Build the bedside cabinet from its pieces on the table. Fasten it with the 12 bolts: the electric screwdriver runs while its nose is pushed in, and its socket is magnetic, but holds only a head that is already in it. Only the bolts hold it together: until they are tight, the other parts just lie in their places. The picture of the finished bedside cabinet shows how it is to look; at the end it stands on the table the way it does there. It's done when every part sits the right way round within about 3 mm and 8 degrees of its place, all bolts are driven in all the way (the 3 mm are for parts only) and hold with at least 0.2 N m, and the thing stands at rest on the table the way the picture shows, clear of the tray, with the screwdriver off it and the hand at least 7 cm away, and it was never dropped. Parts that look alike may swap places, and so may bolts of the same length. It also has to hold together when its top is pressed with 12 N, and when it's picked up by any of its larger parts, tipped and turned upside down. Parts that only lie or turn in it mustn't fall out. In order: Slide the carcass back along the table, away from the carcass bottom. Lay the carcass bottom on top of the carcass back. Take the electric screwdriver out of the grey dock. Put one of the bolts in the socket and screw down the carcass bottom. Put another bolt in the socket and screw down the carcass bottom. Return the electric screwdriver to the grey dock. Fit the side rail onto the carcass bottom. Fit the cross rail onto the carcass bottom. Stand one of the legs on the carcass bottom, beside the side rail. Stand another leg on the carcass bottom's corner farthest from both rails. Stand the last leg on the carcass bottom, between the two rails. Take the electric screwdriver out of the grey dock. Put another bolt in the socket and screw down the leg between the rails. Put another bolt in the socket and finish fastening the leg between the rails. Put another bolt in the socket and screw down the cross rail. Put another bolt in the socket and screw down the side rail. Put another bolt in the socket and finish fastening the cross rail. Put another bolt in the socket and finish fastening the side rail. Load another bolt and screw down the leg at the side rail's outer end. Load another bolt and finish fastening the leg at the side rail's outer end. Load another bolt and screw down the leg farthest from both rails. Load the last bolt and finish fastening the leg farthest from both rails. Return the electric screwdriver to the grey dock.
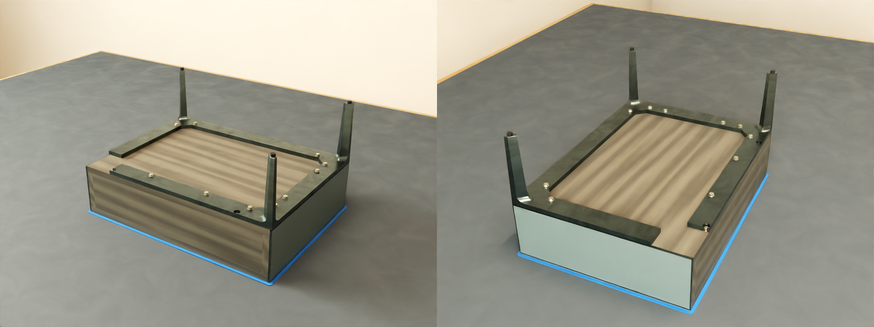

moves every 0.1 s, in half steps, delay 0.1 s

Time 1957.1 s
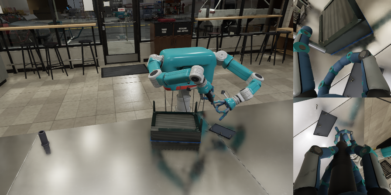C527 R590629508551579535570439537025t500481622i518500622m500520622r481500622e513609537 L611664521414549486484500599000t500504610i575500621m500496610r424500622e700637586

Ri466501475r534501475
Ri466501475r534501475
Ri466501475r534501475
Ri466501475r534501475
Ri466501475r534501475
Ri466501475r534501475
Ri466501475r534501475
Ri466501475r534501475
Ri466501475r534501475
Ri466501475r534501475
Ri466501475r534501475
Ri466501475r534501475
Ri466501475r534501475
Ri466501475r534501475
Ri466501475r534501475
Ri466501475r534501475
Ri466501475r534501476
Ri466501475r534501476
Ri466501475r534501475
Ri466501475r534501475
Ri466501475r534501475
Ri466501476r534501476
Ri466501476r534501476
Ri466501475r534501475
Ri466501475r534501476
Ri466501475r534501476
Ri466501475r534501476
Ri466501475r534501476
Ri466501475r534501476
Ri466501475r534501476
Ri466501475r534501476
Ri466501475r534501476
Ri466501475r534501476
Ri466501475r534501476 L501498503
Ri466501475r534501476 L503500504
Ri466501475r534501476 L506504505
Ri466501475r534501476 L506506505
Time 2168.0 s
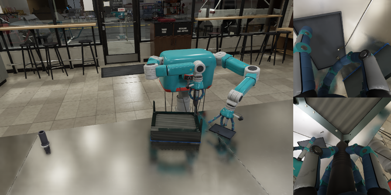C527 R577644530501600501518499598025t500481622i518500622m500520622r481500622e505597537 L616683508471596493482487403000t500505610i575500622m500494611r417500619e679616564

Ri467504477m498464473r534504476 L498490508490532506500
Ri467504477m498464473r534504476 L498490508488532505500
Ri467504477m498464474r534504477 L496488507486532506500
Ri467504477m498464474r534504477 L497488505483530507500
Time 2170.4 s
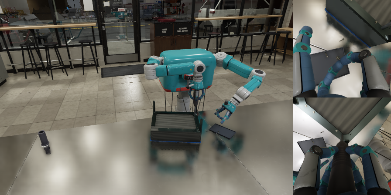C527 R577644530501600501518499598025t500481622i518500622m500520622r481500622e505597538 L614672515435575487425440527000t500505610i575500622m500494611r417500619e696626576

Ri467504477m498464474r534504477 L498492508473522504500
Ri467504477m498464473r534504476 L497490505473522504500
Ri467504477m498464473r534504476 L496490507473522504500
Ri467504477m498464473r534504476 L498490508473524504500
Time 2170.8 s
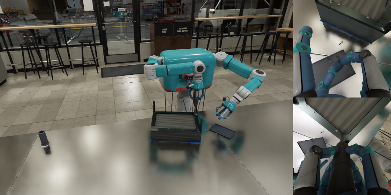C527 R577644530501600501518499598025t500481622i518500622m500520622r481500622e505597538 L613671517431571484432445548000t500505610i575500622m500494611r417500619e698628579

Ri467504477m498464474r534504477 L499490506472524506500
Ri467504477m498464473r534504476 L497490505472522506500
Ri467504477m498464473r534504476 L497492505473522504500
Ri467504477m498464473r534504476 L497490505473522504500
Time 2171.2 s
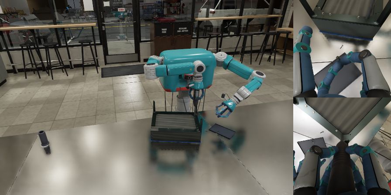C527 R577644530501600501518499598025t500481622i518500622m500520622r481500622e505597538 L612669518425564482446457572000t500505610i575500622m500494611r417500619e700633582

Ri467504477m498464473r534504476 L498490508473522504500
Ri467504477m498464473r534504476 L499488506471522503500
Ri467504477m498464474r534504477 L498488504473522504500
Ri467504477m498464474r534504477 L497490505473522504500
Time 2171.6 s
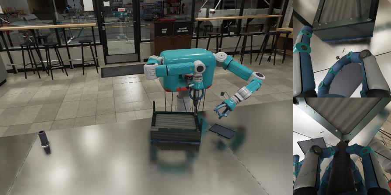C527 R577644530501600501518499598025t500481622i518500622m500520622r481500622e505597538 L612668519421559482458471586000t500505610i575500622m500494611r417500619e701635584

Ri467504477m498464473r534504476 L498492508473522504500
Ri467504477m498464473r534504476 L498490508473522504500
Ri467504477m498464473r534504476 L497490505475522505500
Ri467504477m498464473r534504476 L496492503480518503500
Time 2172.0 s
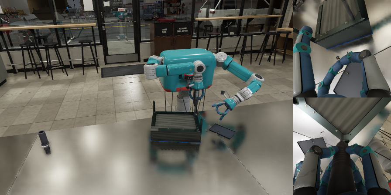C527 R577644530501600501518499598025t500481622i518500622m500520622r481500622e505597538 L611666521416552484477492597000t500505610i575500622m500494611r417500619e700640586

Ri467504477m498464473r534504476 L499494502486510502500
Ri467504477m498464473r534504476 L499494502493506501500
Ri467504477m498464473r534504476 L500496500497502501500
Ri467504477m498464473r534504476
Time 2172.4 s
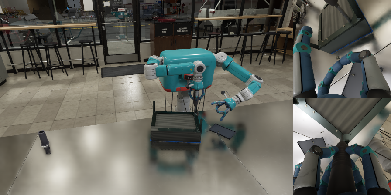C527 R577644530501600501518499598025t500481622i518500622m500520622r481500622e505597538 L611665521414550486484500599000t500505610i575500622m500494611r417500619e700641586

Ri467504477m498464473r534504476 L500498500500500500500
Ri467504477m498464473r534504476
Ri467504477m498464473r534504476
Ri467504477m498464473r534504476
Ri467504477m498464473r534504476
Ri467504477m498464473r534504476
Ri467504477m498464473r534504476
Ri467504477m498464473r534504476
Ri467504477m498464473r534504476
Ri467504477m498464473r534504476
Ri467504477m498464473r534504476
Ri467504477m498464473r534504476
Ri467504477m498464473r534504476
Ri467504477m498464473r534504476
Ri467504477m498464473r534504476 Lt500496498
Ri467504477m498464473r534504476
R499506502i467504477m498464473r534504476
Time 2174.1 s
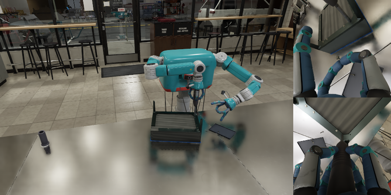C527 R577644530501600501518499598025t500481622i518500622m500520622r481500622e505597538 L611665521414550486484500599000t500505611i575500622m500494611r417500619e700641586

R499492502i467504477m498464473r534504476 Lm500508494
R497468501i467504477m498464473r534504476
R497440501i467504477m498464473r534504476 L499496502
R499412502i467504476m498464473r534504476
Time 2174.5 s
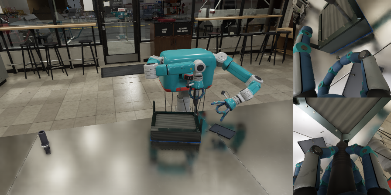C527 R577640530501600502518498598025t500481622i518500622m500520622r481500622e505594538 L611665521414550486484500599000t500505611i575500622m500494611r417500619e700641586

R501398503i467504476m498464473r534504476
R500402500501504498500i467504476m498464473r534504476
R500418496506510492500i467504477m498464473r534504477
R502444488511516488500i467504477m498464473r534504477e495480506
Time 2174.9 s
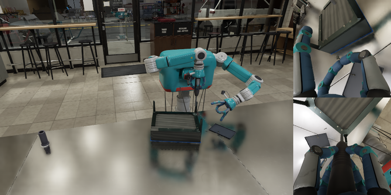C527 R577619530502600502520497598025t500481622i518500622m500519622r481500622e506584540 L611665521414550486484500599000t500505611i575500622m500494611r417500619e700641586

R506474476515522485500i467504476m498464472r534504476
R511496470517526484500i467504476m498464472r534504476
R512512468521526486500i467504477m498464473r534504476
R513516466523524487500i467504477m498464473r534504476 L499496502
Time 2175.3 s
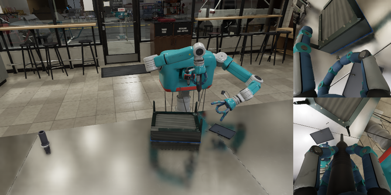C527 R579616524515598513535482592025t500481622i518500622m500519622r481500622e506587539 L611665521414550486484500599000t500505611i575500622m500494611r417500619e700641586

R512512464521524486500i467504476m498464472r534504476
R513512462521526486500i467504476m498464472r534504476
R512514464521526486500i467504476m498464472r534504476
R514516464521524486500i467504477m498464473r534504476
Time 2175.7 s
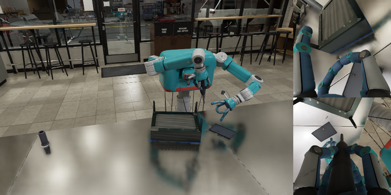C527 R582620516528592526549463579025t500481622i518500622m500519622r481500622e508593538 L611665521414550486484500599000t500505611i575500622m500494611r417500619e700641586

R514516464521524486500i467504477m498464473r534504476
R515516467520524488500i467504477m498464473r534504476
R512514468520524488500i467504476m498464472r534504476
R509510473515520488500i467504477m498463472r534504476
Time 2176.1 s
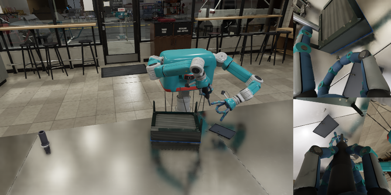C527 R586624508542584534558446562025t500481622i518500622m500519622r481500622e511599537 L611665521414550486484500599000t500505611i575500622m500494611r417500619e700641586

R507506483509514491500i467504477m498463471r534504476
R504502493506506497500i467504477m498464473r534504476
Ri467504477m498464473r534504476
Ri467504477m498464473r534504476
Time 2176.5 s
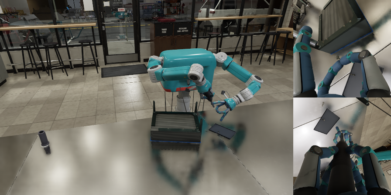C527 R587626505549579536560439552025t500481622i518500622m500519622r481500622e512601537 L611665521414550486484500599000t500505611i576500622m500494611r417500619e700641586

Ri467504477m498463472r534504476
Ri467504477m498463472r534504476
Ri467504477m498464473r534504476
Ri467504477m498464473r534504476
Ri467504477m498464472r534504476
Ri467504477m498463472r534504476
Ri467504477m498463472r534504476
Ri467504477m498464473r534504476
Ri467504477m498464473r534504476
Ri467504477m498464472r534504476
Ri467504477m498463472r534504476
Ri467504477m498463472r534504476
Ri467504477m498464473r534504476
Ri467504477m498464473r534504476
Ri467504477m498464472r534504476
Ri467504477m498463472r534504476
Ri467504477m498463472r534504476
Rt500525485i467504477m498464473r534504476
Ri467504477m498464473r534504476
Ri467504477m498464472r534504476
Ri467504477m498463472r534504476
Ri467504477m498463472r534504476
Ri467504477m498464472r535504475
Ri467504477m498464472r535504475
Ri467504477m498464472r534504475
Ri467504477m498463472r534504475
Ri467504477m498463472r534504475
Ri467504477m498464472r535504475
Ri467504477m498464472r535504475
Ri467504477m498464472r535504475
Ri467504477m498463472r535504475
Ri467504477m498463472r535504475
Ri467504477m498464472r535504475
Ri467504477m498464472r535504475
Ri467504477m498464472r535504475
Ri467504477m498463472r535504475
Ri467504477m498463472r535504475
Ri467504477m498464472r535504475
Ri467504477m498464472r535504475
Ri467504477m498464472r535504475
Ri467504477m498463472r535504475
Ri467504477m498463472r535504475
Ri468504477m498464472r535504475
Ri468504477m498464472r535504475
Ri468504477m498464472r535504475
Ri467504477m498463472r535504475
Ri468504477m498463472r535504475
Ri468504477m498464472r535504475
Ri468504477m498464472r535504475
Ri468504477m498464472r535504475
Ri468504477m498463472r535504475
Ri468504477m498463472r535504475
Ri468504477m498464472r535504475
Ri468504477m498464472r535504475
Ri468504477m498464472r535504475
Ri468504477m498463472r535504475
Ri468504477m498463472r535504475
Ri468504477m498464472r535504475
Ri468504477m498464472r535504475
Ri468504477m498464472r535504475
Ri468504477m498463472r535504475
Ri468504477m498463472r535504475
Ri468504477m498464472r535504475
Ri468504477m498464472r535504475
R501496503498500499500i468504477m498464472r535504475
R503498504497496496500i468504477m498463472r535504475
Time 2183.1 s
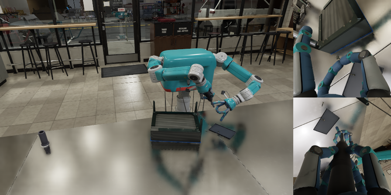C527 R587626505549579536560439552025t500481622i518500622m500519622r481500622e512601537 L611665521414550486484500599000t500505611i576500622m500494611r417500619e700641586

R504500505496490495500i468504477m498463472r535504475
R509504505490484493500i468504477m498464472r535504474e504500500
R512508506487480491500i468504478m498464473r535504475
R512508506487478491500i468504477m498464472r535504474
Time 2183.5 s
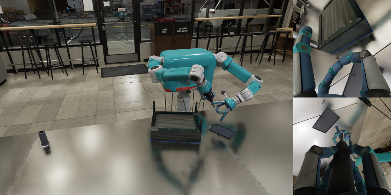C527 R589628505550579536552440561025t500481622i518500622m500519622r481500622e513602537 L611665521414550486484500599000t500505611i576500622m500494611r417500619e700641586

R511506506489480490500i468504477m498463472r535504475
R507502504492486494500i468504477m498463472r535504475 Lt500497497
R503500504495492497500i468504477m498464472r535504474
Ri468504478m498464473r535504475
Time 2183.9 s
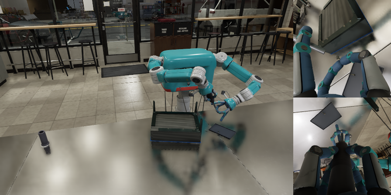C527 R591630506549579537540442571025t500481622i518500622m500519622r481500622e515603537 L611665521414550486484500599000t500505611i576500622m500494611r417500619e700641586

Ri468504477m498464472r535504474
Ri468504477m498463472r535504475
Ri468504477m498463472r535504475
Ri468504477m498464472r535504474
Ri468504478m498464473r535504475
Ri468504477m498464472r535504474
Ri468504478m498463472r535504475
Ri468504478m498463472r535504475
Ri468504477m498464472r535504474
Ri468504478m498464473r535504475
Ri468504477m498464472r535504474
Ri468504478m498463472r535504475
Ri468504478m498463472r535504475
Ri468504477m498464472r535504474
Ri468504478m498464473r535504475
Ri468504477m498464472r535504474
Ri468504477m498463472r535504474
Ri468504477m498463472r535504474
Ri468504477m498464472r535504474
Ri468504478m498464473r535504475
Ri468504478m498464473r535504475
Ri468504477m498463472r535504474
Ri468504478m498463472r535504475
Ri468504477m498464472r535504474
Ri468504478m498464473r535504475
Ri468504477m498464472r535504474
Ri468504477m498463472r535504474
Ri468504477m498463472r535504474
Ri468504477m498464472r535504474
Ri468504478m498464473r535504475
Ri468504477m498464472r535504474
Ri468504477m498463472r535504474
Ri468504477m498463472r535504474
Ri468504477m498464472r535504474
Ri468504478m498464473r535504475
Ri468504477m498464472r535504474
Ri468504477m498463472r535504474
Ri468504477m498463472r535504474
Ri468504477m498464472r535504474
Ri468504478m498464473r535504475
Ri468504477m498464472r535504474
Ri468504477m498463472r535504474
Ri468504477m498463472r535504474
Ri468504477m498464472r535504474
Ri468504478m498464473r535504475
Ri468504477m498464472r535504474
Ri468504477m498463472r535504474
Ri468504477m498463472r535504474
Ri468504477m498464472r535504474
Ri468504478m498464473r535504475 L499494502
Ri468504477m498464472r535504474 L497488501506500501500
Ri468504477m498463472r535504474 L496484500511500501500
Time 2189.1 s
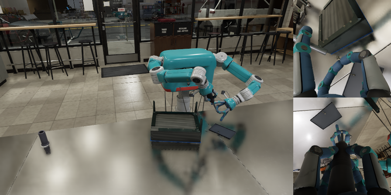C527 R591630506549579537539442571025t500481622i518500622m500519622r481500622e515603537 L611664521414550487484498599000t500505611i576500622m500494611r417500619e699641586

Ri468504477m498463472r535504474 L494484499511502501500
Ri468504477m498464472r535504474 L494486499508502502500
Ri468504478m498464473r535504475 L495486497505502503500
Ri468504477m498464472r535504474 L496488500505502503500
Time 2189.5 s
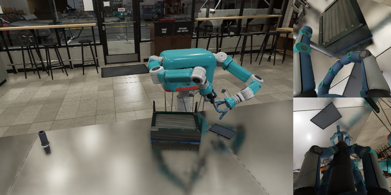C527 R591630506549579537539442571025t500481622i518500622m500519622r481500622e515603537 L610661520413549491486492599000t500505611i576500622m500494611r417500619e698640583

Ri468504477m498463472r535504474 L497490501
Ri468504477m498463472r535504474 L499492502
Ri468504477m498464472r535504474 L499494502501500498500
Ri468504478m498464473r535504475 L497494501
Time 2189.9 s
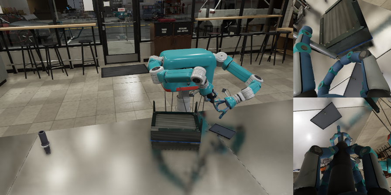C527 R591630506549579537539442571025t500481622i518500622m500519622r481500622e515603537 L609660520413549493486490598000t500505611i576500622m500494611r417500619e697639583

Ri468504477m498464472r535504474
Ri468504477m498464472r535504474 L499496502498498499500
Ri468504477m498464472r535504474 L499496502496492498500
Ri468504477m498464472r535504474 L501496503494486495500
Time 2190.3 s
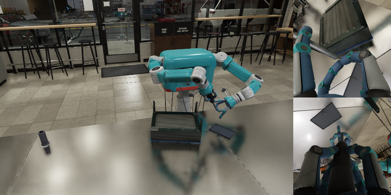C527 R591630506549579537539442571025t500481622i518500622m500519622r481500622e515603537 L609660520414550491485490598000t500505611i576500622m500494611r417500619e697639582

Ri468504478m498464473r535504475 L501496503492484494500
Ri468504477m498464472r535504474 L499496502496488495500
Ri468504477m498464472r535504474 L499496502503496499500
Ri468504478m498463472r535504474 L499496502506502501500
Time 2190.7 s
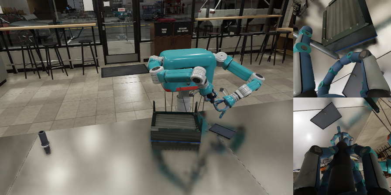C527 R591630506549579537539442571025t500481622i518500622m500519622r481500622e515603537 L609660519417552482475493597000t500505611i576500622m500494611r417500619e700637584

Ri468504477m498464472r535504474 L499496502505504503500
Ri468504478m498464473r535504475 L499494502505504503500
Ri468504477m498464472r535504474 L501496503
Ri468504477m498464472r535504474
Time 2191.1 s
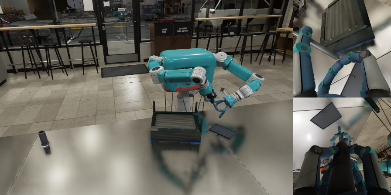C527 R591630506549579537539442571025t500481622i518500622m500519622r481500622e515603537 L609660519416552486478489597000t500505611i575500622m500494611r417500619e699637583

R499494502498500499500i468504477m498464472r535504474
Ri468504477m498464472r535504474
Ri468504477m498464472r535504474
Ri468504477m498464472r535504474
Ri468504477m498464472r535504474
Ri468504477m498464472r535504474
Ri468504477m498464472r535504474
Ri468504477m498464472r535504474
Ri468504477m498464472r535504474
Ri468504477m498464472r535504474
Ri468504477m498464472r535504474
Ri468504477m498464472r535504474
Ri468504477m498464472r535504474
Ri468504477m498464472r535504474
Ri468504478m498464472r535504474
Ri468504478m498464472r535504474
Ri468504477m498464472r535504474
Ri468504477m498464472r535504474
Ri468504478m498464472r535504474
Ri468504478m498464472r535504474
Ri468504478m498464472r535504474
Ri468504477m498464472r535504474
Ri468504478m498464473r535504474
Ri468504478m498464472r535504474
Ri468504478m498463472r535504474
Ri468504478m498463472r535504474
Ri468504478m498464473r535504474
Ri468504478m498464473r535504474
Ri468504478m498464473r535504474
Ri468504478m498463472r535504474 Lt500497498
Ri468504478m498463472r535504474 L499498502t500498499m500504497r499500499
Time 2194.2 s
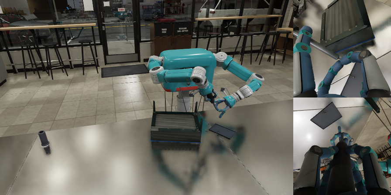C527 R591630506549579536539442572025t500481622i518500622m500519622r481500622e514603537 L609660519416552486478489597000t500505611i575500622m500494611r417500619e699637583

Ri468504478m498464473r535504474 Lt500501500m500499500r499500500
Ri468504478m498464473r535504474 Lt500502500m500498500
Ri468504478m498463472r535504474 Lt500503500m500497500r499500499
Ri468504478m498463472r535504474 Lt500504500m500496500
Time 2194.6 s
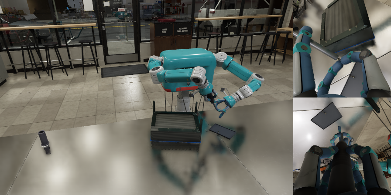C527 R591630506549579536539443572025t500481622i518500622m500519622r481500622e514603537 L609660519416552486478489597001t500507611i575500622m500493611r418500619e699637583

Ri468504478m498463472r535504474 Lt500506500i504500498m500494500r495500497
Ri468504478m498464473r535504474 Lt500505500i510500495r491500494
Ri468504478m498464473r535504474 Lt500504500i520500487r490500493
Ri468504478m498464472r535504474 Lr492500493
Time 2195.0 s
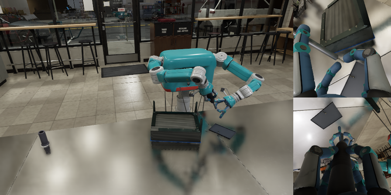C527 R591629506549579536539443572025t500481622i518500622m500519622r481500622e514603537 L609660519416552486478489597012t500513611i585500618m500488611r411500614e699637583

Ri468504478m498463472r535504474 Lr496500496
Ri468504478m498464473r535504474 L499496502497502501500i509500492r497500497
Ri468504478m498464473r535504474 L499494502495504502500i509500492r496500496
Ri468504478m498464472r535504474 L499496502493504501500i507500493
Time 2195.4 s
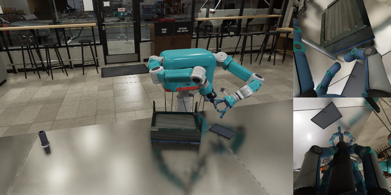C527 R591629506549579536539442572025t500481622i518500622m500519622r481500622e514603537 L609660519415551487479491597013t500514611i595500609m500487611r409500613e699637583

R501496503i468504478m498463472r535504474 L499498502491504500500i502500498
R499494502i468504478m498463472r535504474 Li500500501m500499500r495500496
Ri468504478m498464473r535504474 L501498503
R496490500i468504478m498464473r535504474 L501500503
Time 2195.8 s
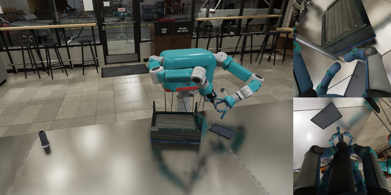C527 R591629506549579536539443572025t500481622i518500622m500519622r481500622e514603537 L609660519415551486481495598014t500514611i597500607m500486611r406500611e699638584

R494486499i468504478m498464472r535504474 L503504504i499500501
R492482498i468504478m498463472r535504474 L504506505
R492482498i468504478m498463472r535504474 L508508506
R491478495i468504478m498464473r535504474 L508510506
